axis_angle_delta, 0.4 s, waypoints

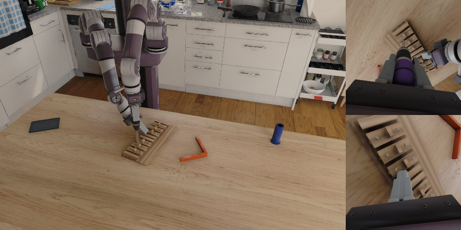R 419 223 36, 1 62 -79, 51 68 54, 0. L 543 233 221, -1 1 -100, -88 -48 0, 35. Base. Camera 1396 602 876, -79 -19 -58, -23 97 0

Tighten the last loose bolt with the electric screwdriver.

right position: 0.0 -0.1 -0.4; rotation: -0.97 -0.03 -0.25 0.4
left position: 0.0 0.9 0.1; rotation: 0.53 0.21 0.82 0.4; gripper: 2.6
base: 0.0 0.0 0.0
